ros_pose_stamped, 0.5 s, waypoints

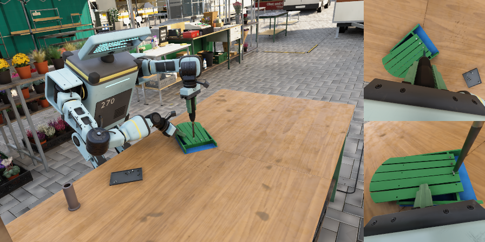R 479 124 807, 38 67 -64, 87 -49 1, 0. L 562 110 979, -1 0 -100, 0 -100 0, 33. Base. Camera 1285 -902 1484, -56 72 -41, 81 58 -9
right_pose: {position: {x: 0.4792, y: 0.1242, z: 0.8066}, orientation: {x: -0.782, y: -0.457, z: -0.368, w: 0.211}}
right_gripper: {position: 0.0000}
left_pose: {position: {x: 0.5618, y: 0.1099, z: 0.9791}, orientation: {x: 1.000, y: 0.000, z: -0.003, w: 0.002}}
left_gripper: {position: 0.0326}
base: {forward: 0.0000, left: 0.0000, turn_left: 0.000}

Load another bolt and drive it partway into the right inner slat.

right_pose: {position: {x: 0.4791, y: 0.1237, z: 0.8037}, orientation: {x: -0.783, y: -0.457, z: -0.366, w: 0.209}}
left_pose: {position: {x: 0.5678, y: 0.1114, z: 0.9759}, orientation: {x: 1.000, y: 0.000, z: -0.003, w: 0.002}}
left_gripper: {position: 0.0000}
base: {forward: -0.0001, left: -0.0002, turn_left: 0.000}
